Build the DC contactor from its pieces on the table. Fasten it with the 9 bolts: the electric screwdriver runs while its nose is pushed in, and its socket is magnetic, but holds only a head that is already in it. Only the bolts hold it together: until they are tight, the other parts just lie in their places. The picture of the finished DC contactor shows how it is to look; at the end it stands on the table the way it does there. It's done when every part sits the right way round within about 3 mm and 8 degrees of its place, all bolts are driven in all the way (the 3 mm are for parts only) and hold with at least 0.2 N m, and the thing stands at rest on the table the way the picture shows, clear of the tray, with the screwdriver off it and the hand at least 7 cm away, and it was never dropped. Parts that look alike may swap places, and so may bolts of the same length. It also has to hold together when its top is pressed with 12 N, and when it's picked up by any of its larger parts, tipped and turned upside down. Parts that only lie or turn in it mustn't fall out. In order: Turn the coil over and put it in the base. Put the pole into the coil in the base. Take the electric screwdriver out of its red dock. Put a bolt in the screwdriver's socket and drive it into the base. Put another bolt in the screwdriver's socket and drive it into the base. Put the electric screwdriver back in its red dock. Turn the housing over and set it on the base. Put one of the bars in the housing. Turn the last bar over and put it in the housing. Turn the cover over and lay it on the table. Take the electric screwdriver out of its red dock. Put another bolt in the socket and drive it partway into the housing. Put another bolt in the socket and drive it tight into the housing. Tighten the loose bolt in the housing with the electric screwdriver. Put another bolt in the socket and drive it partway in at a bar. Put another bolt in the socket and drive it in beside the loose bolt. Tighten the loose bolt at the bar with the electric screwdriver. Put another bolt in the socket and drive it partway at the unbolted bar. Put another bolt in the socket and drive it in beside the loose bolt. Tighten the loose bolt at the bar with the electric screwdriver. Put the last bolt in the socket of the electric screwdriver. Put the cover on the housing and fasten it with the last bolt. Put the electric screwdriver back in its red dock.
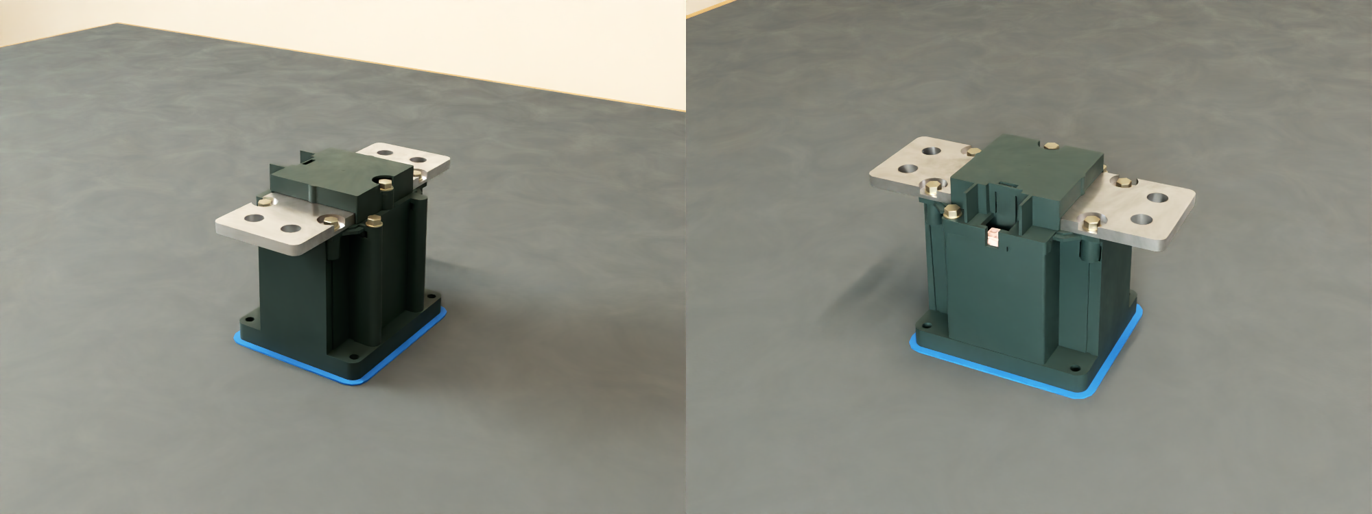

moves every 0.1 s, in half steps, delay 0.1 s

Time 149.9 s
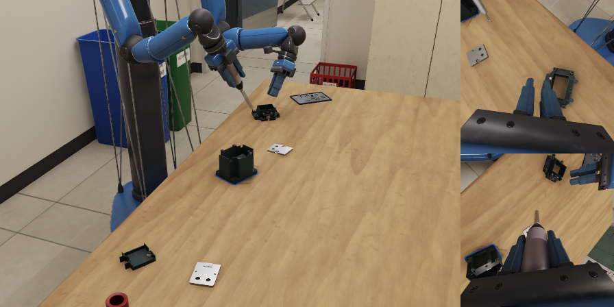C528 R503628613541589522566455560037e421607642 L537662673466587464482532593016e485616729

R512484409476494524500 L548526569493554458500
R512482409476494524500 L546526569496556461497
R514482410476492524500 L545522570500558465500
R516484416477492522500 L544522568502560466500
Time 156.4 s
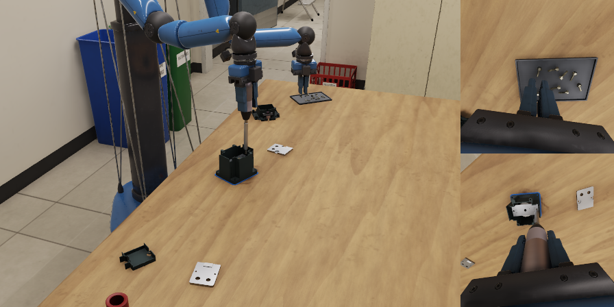C528 R509635574506600493566502575037e442587626 L571678723501600500600499509009e491615732

hold
hold
hold
hold
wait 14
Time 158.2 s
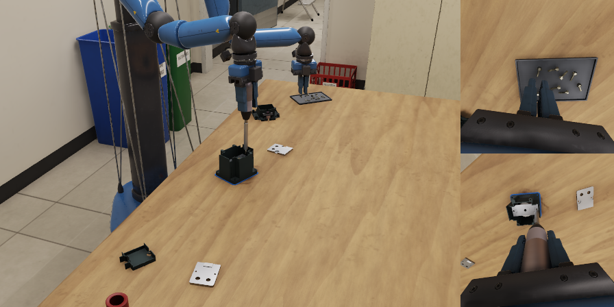C528 R509635574506600493566502575037e442587626 L571678723501600500600499509009e491615732

hold
hold
hold
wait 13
R499502502
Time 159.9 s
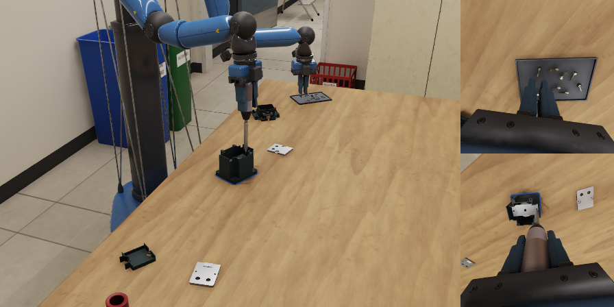C528 R509635574506600493566502575037e442587626 L571678723501600500600499509009e491615732

R499506502
R499508502
R498508501
R498508501
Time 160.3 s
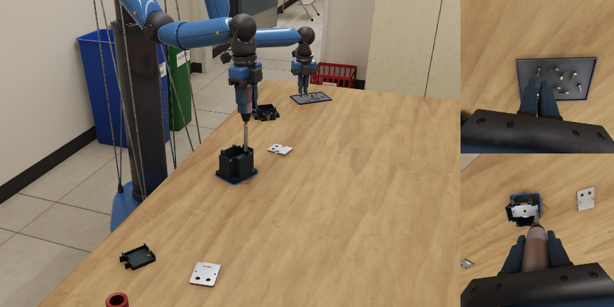C528 R509636574506600493566502575037e442588627 L571678723501600500600499509009e491615732

R498506501
R498504501
R500504500
R500506500
